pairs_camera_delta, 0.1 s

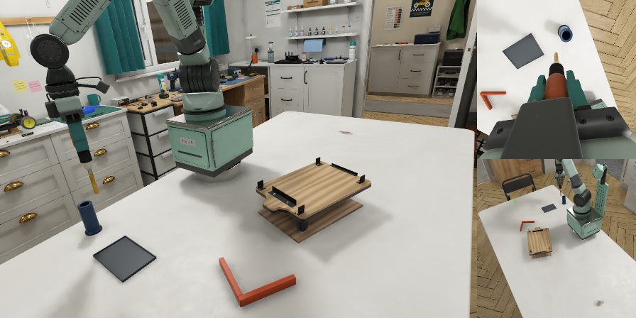R -404 -39 741, 8 91 41, -55 -30 78, 34. Camera 517, -8 -91 -41

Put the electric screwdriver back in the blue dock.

position x=-41 y=+4 z=+8 rotation rx=+0.1 ry=-0.1 rz=+0.2 grip=-10
